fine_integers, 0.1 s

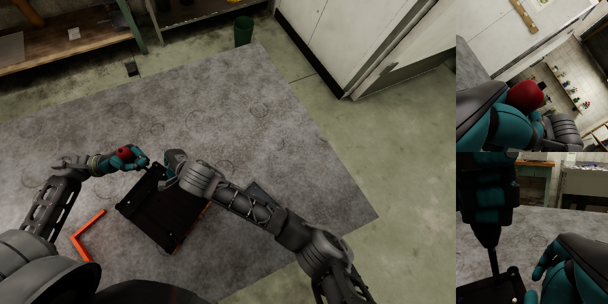R 296 289 96, -32 38 -87, 78 63 -1, 7, tips 18 32 106, 18 63 107, 6 43 74, -10 40 66. L 254 280 234, -15 -99 3, -99 15 -1, 0, tips 35 -64 103, 20 -38 67, 5 -38 67, -9 -35 61. Base. Camera 211 22 736, 33 14 -93, 40 -92 0
29636,28915,9563,-11506,-23917,-2950,651,1767,3157,10587,1810,6301,10742,637,4315,7420,-984,4045,6593,25431,28047,23440,10721,-12569,11212,0,3480,-6413,10294,2040,-3845,6678,501,-3776,6657,-946,-3461,6069,0,0,0

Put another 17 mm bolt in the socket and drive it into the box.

29649,28891,9585,-11506,-23919,-2941,624,1759,3104,10577,1810,6291,10733,634,4322,7369,-982,4045,6602,25427,28054,23174,10615,-12547,11265,0,3387,-6578,10205,2212,-4565,5601,455,-4475,5856,-1024,-4183,5484,-9,-13,1
